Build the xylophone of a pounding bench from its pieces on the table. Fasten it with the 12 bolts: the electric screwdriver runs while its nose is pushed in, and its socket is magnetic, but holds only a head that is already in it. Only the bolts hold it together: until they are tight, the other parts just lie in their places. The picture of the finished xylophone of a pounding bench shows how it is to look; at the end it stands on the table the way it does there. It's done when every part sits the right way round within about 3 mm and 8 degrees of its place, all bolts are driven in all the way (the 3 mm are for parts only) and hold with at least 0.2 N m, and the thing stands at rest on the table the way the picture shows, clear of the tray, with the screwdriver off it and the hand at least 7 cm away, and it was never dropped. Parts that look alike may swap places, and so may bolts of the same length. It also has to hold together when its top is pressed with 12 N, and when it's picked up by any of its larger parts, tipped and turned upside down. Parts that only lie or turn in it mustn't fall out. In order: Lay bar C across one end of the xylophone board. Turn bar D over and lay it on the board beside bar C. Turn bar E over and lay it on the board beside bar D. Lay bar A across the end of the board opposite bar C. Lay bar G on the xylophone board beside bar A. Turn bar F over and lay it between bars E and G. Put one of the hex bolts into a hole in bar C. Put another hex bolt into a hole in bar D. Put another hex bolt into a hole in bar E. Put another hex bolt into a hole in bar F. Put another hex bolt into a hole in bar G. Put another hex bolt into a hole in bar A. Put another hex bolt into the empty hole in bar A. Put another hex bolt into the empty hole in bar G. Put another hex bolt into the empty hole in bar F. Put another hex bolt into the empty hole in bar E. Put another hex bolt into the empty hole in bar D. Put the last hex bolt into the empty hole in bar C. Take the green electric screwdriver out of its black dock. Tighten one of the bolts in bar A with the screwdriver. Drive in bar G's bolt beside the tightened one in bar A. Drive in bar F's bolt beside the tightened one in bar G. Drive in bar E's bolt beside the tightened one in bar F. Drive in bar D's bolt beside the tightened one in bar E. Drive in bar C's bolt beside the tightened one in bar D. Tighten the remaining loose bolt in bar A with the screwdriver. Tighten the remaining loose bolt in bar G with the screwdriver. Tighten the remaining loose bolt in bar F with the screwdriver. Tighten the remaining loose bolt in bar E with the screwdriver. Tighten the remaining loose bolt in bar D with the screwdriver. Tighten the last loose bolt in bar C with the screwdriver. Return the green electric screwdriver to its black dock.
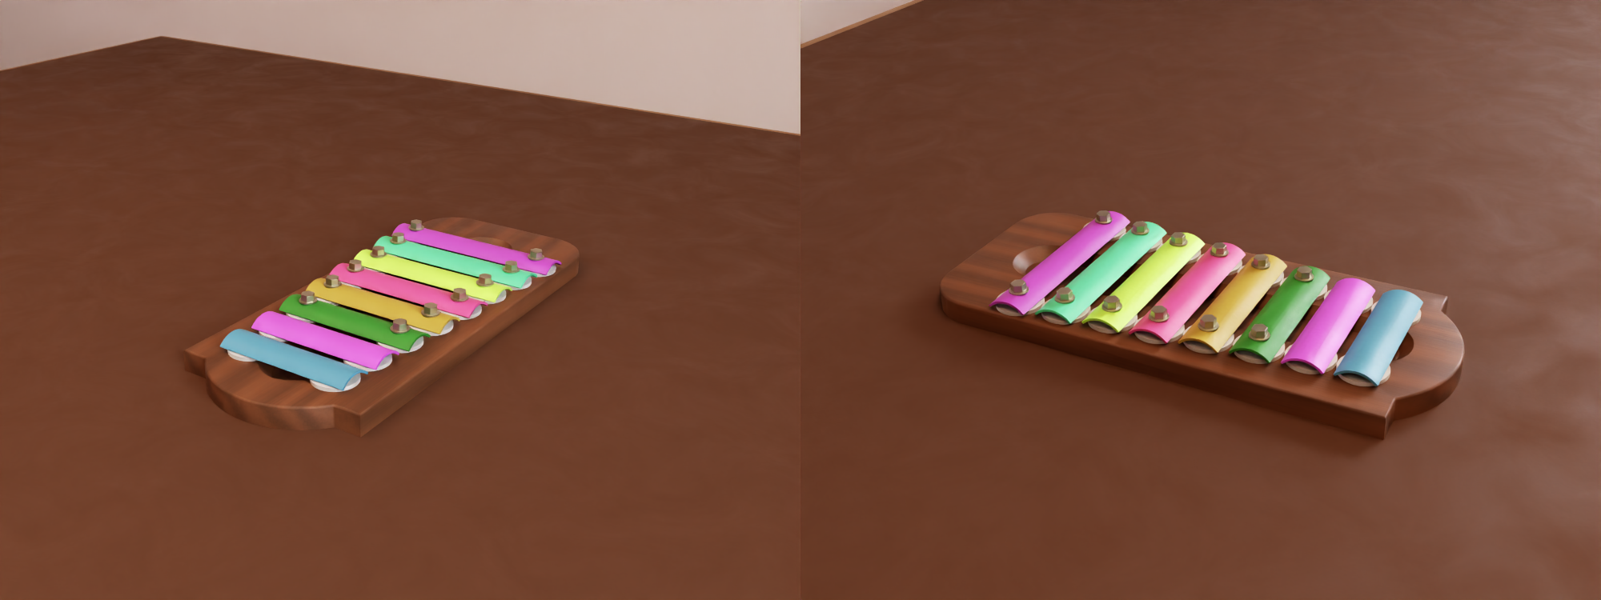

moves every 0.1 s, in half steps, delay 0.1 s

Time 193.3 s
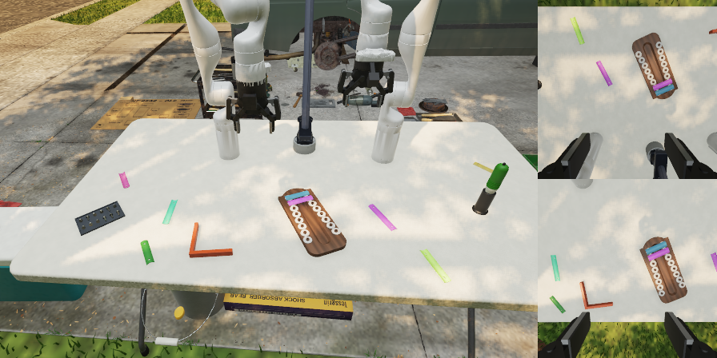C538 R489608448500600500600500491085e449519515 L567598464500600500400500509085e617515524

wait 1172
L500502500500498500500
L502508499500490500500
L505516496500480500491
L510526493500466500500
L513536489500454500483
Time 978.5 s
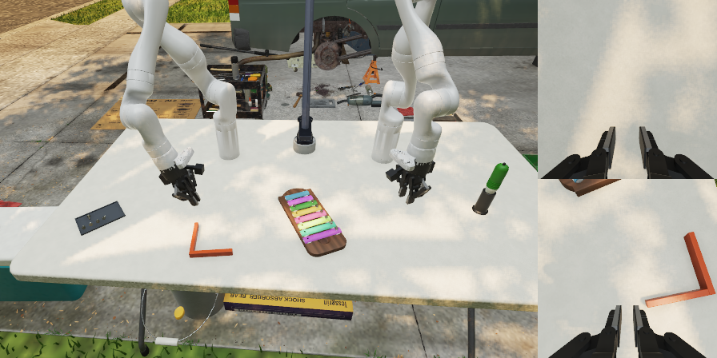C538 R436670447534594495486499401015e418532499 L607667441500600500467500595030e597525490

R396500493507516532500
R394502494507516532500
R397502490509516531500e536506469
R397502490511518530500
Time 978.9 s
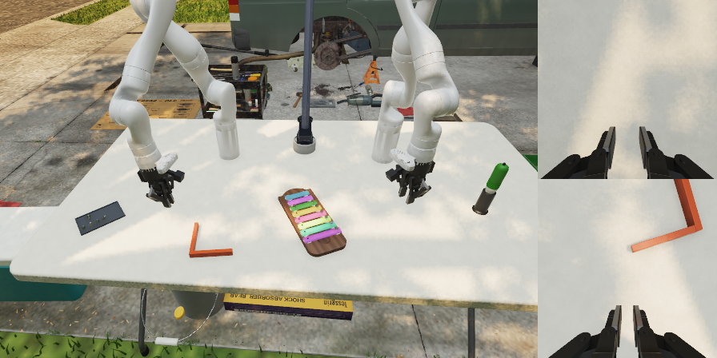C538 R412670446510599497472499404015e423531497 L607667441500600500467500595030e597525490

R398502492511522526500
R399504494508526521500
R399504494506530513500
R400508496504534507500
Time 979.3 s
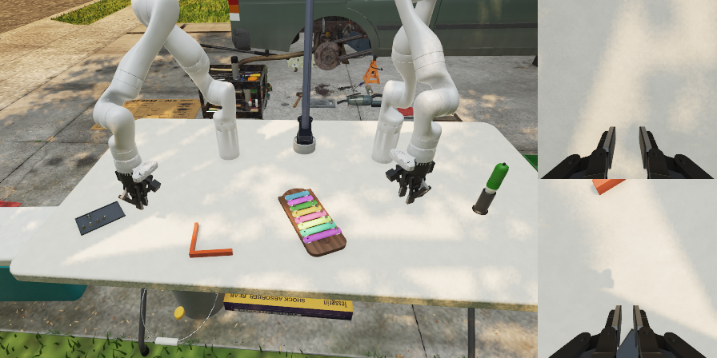C538 R393670445495600502459500409015e427535490 L607667441500600500467500595030e597525490

R397514495503536505500
R402522495502534504500
R402528495504534503500
R407532497502532504500
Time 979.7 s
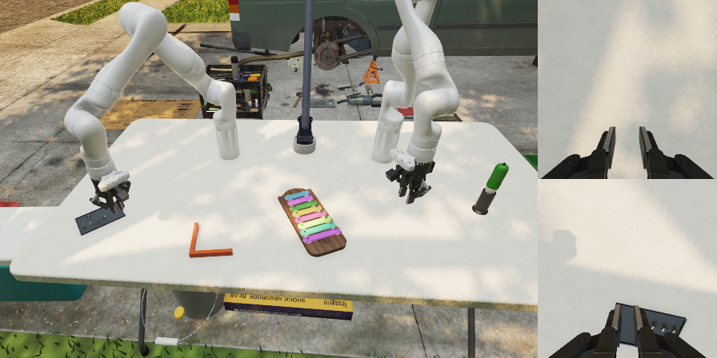C538 R372673443492599506437500422015e418542483 L607667441500600500467500595030e597525490

R418532496501530502500e457554468
R429526497501524502500
R450518498501518502500
R470512499501510502500
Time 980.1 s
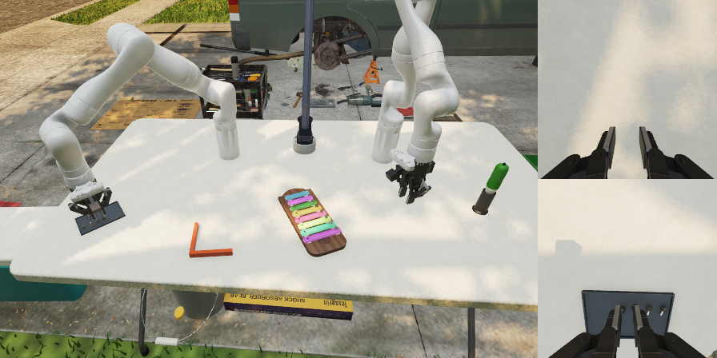C538 R352679443493599510421500439015e408554477 L607667441500600500467500595030e597525490

hold
hold
hold
hold
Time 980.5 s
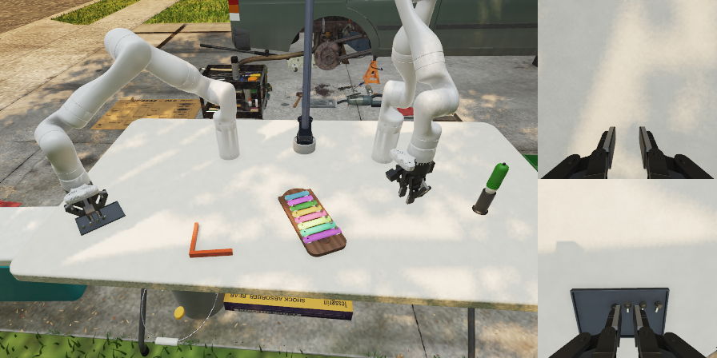C538 R350681443493599510419500441015e406557476 L607667441500600500467500595030e597525489

hold
R499500498500502500500
hold
R500500500
hold
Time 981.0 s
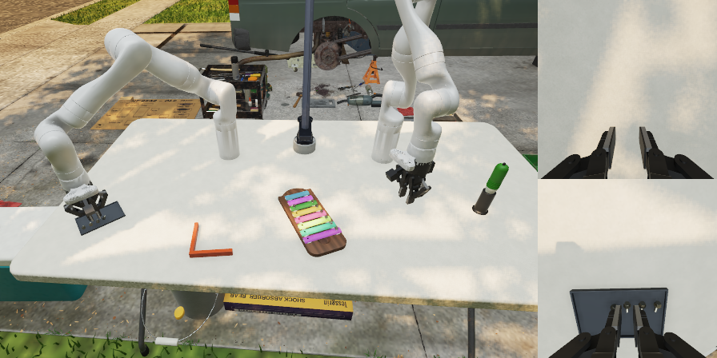C538 R350680443492599510419500442015e406557476 L607667441500600500467500595030e597525489

hold
hold
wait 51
R500508500
R500516500500498500500
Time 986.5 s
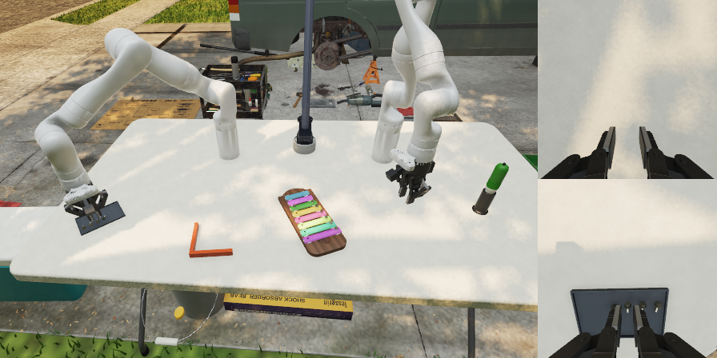C538 R350680443493599510419500442015e406557476 L607667441500600500467500595030e597525489

R502522499
R500520500
R500514500
R501510502
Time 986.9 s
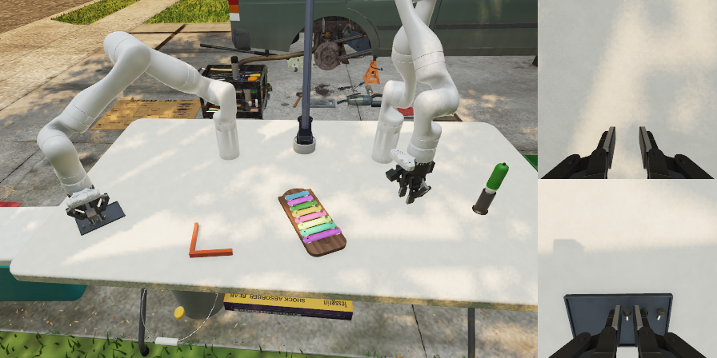C538 R350684442492599510419500441015e405558475 L607667441500600500467500595030e597525489

R500506500
R502508499
R502508499
R500506500
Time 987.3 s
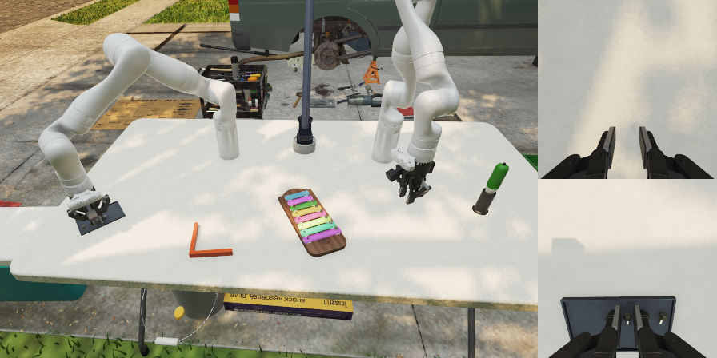C538 R350686443492599510419500441015e405559474 L607667441500600500467500595030e597525489

R500506500
R500506500500500500492
hold
R500502500
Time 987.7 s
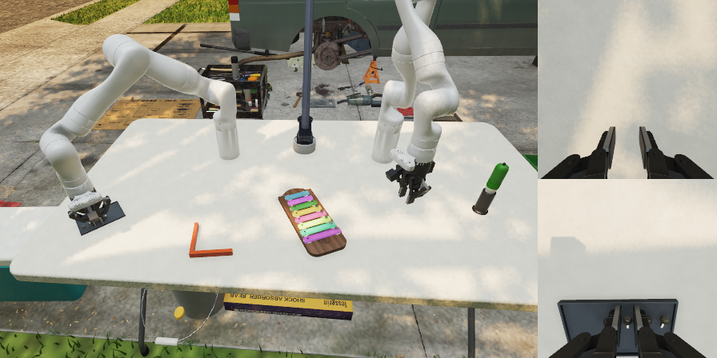C538 R350687443492599510419500441015e405560474 L607667441500600500467500595030e597525489

hold
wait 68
R501496502
R501484502
R511468499500496500500
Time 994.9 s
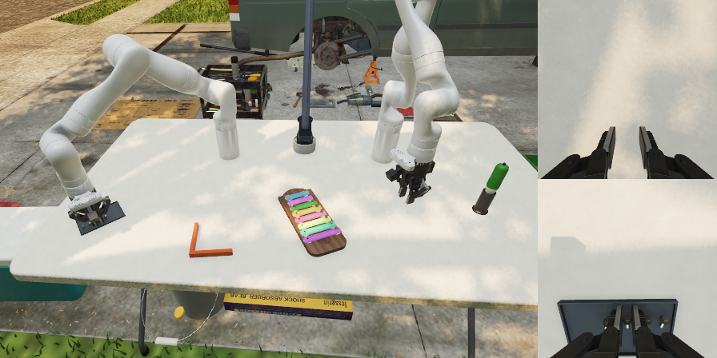C538 R350687443493599511419500441011e405560474 L607667441500600500467500595030e597525489

R532456498497488499500
R560454500497478499500
R580456501499472498500
R592458502499468498500
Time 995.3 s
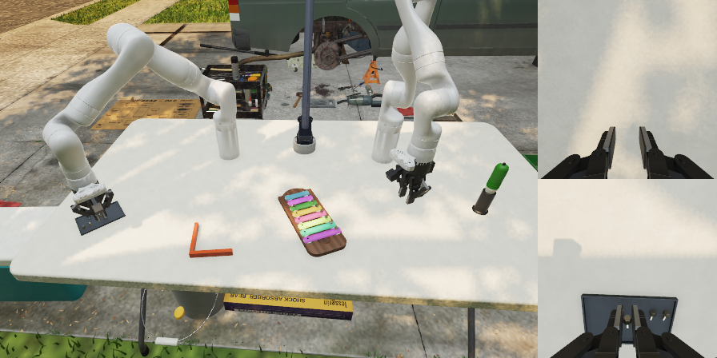C538 R355681443492599509423500436011e410552478 L607667441500600500467500595030e597525489

R598464501499466498500
R598470501498464496500
R602480499500464496500
R603490501497466495500e543468524
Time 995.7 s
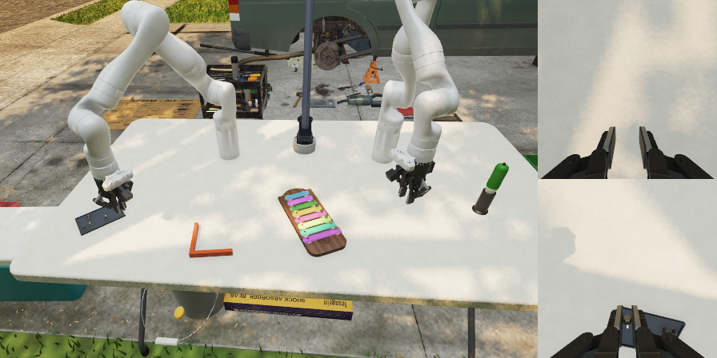C538 R374672443492599506440500420011e421540485 L607667441500600500467500595030e597525489

R607498501495470489500
R607502501494474483500
R606500499492478475500
R605498500490482471500
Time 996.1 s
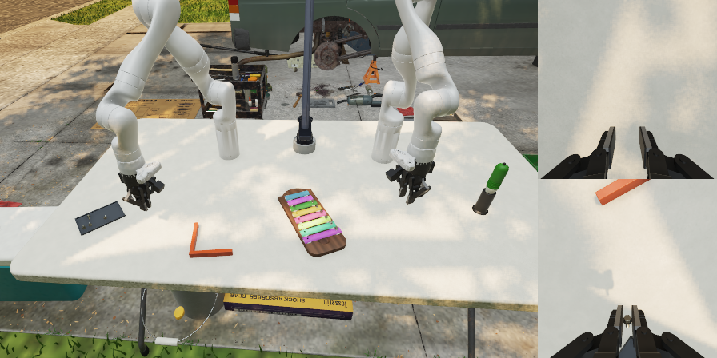C538 R399671443498600501463500407011e427534490 L607667441500600500467500595030e597525489

R605500500491484469500
R606500499491484469500
R605498500493484468500
R606498502494484465500e468510502
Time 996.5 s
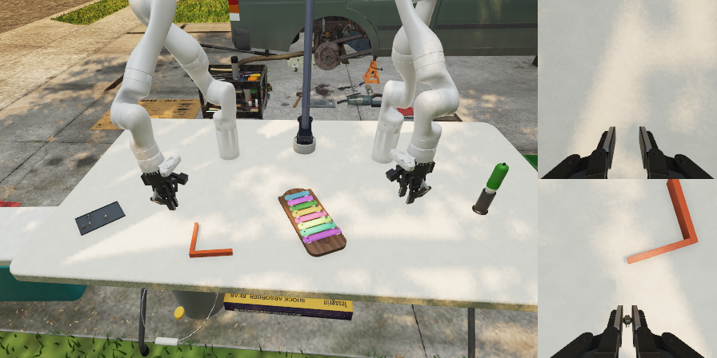C538 R421671443518598496476501403011e423532495 L607667441500600500467500595030e597525489

R607498501494482465500
R607500501497482466500
R605500500497484466500
R605500500498484465500
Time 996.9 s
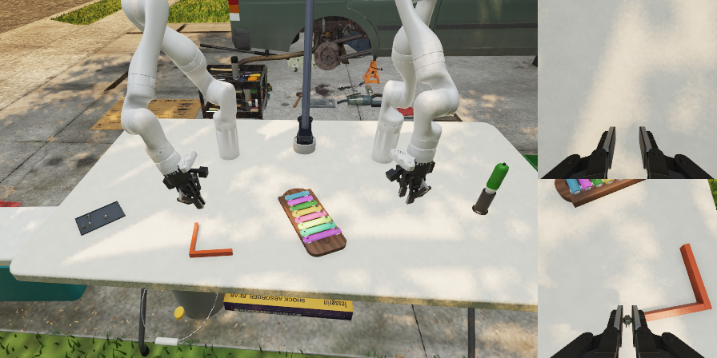C538 R444670443540591496489501401011e417535495 L607667441500600500467500595030e597525489

R606498502498484465500
R607498501499484467500
R606498502499484467500
R606500502502482468500
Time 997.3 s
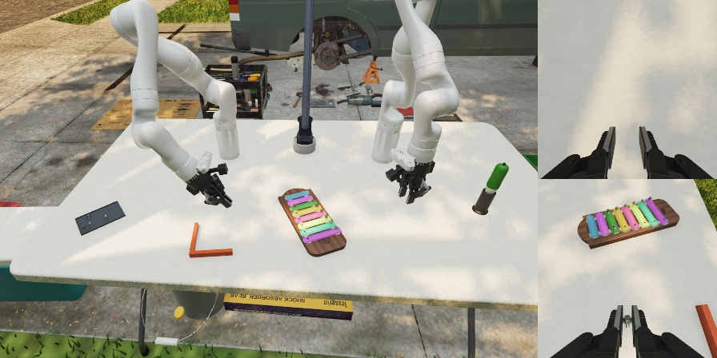C538 R463670444558581501500501400011e410543489 L607667441500600500467500595030e597525489

R606500502504482467500e480566441
R607500501504482467500
R607504501504484467500
R606508503506484468500
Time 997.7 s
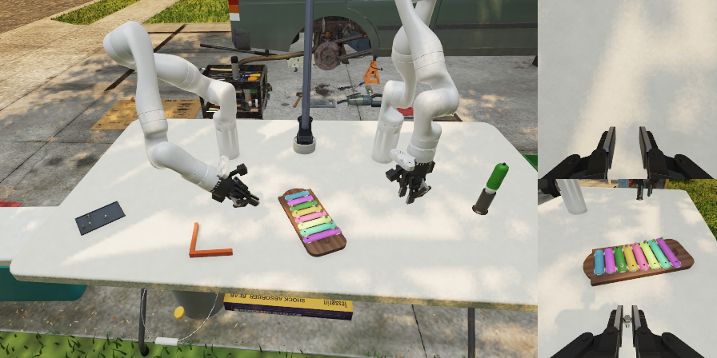C538 R488669444576564512515501401011e406556477 L607667441500600500467500595030e597525489

R604510502506484468500
R597514502506484471500
R586520502506486475500
R564526504506490481500
